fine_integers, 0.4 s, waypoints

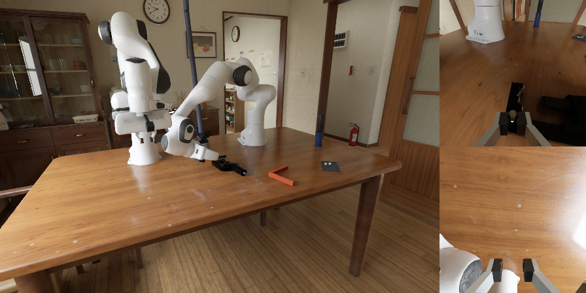R 470 -371 990, 0 1 -100, 10 -99 -1, 26. L 291 -41 823, -24 89 -40, 97 26 0, 11. Camera 1354 -440 1218, -88 37 -30, 39 92 -3
47026,-37142,98962,-31320,-1591,48,2550,29137,-4128,82289,-12646,-16532,-8318,1075

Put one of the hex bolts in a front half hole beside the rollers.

47032,-37134,98963,-31322,-1589,50,2550,29110,-4216,82118,-12644,-16528,-8319,0
